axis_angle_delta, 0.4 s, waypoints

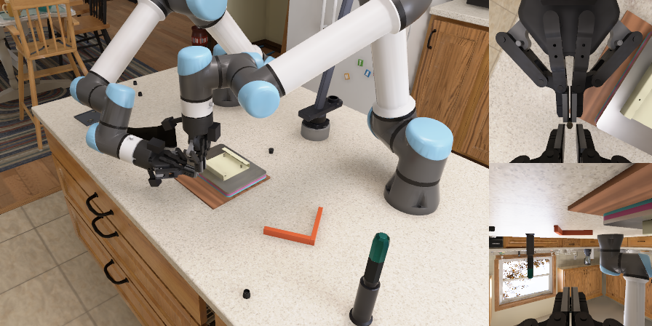R 558 37 115, -49 85 -17, -87 -50 0, 2. L 540 66 149, 0 -1 -100, -87 -50 0, 12. Camera 1036 817 761, -54 -62 -57, -76 65 1

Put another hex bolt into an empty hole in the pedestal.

right position: 0.0 0.0 0.0; gripper: 0.0
left position: 0.0 0.0 0.0; gripper: 0.0
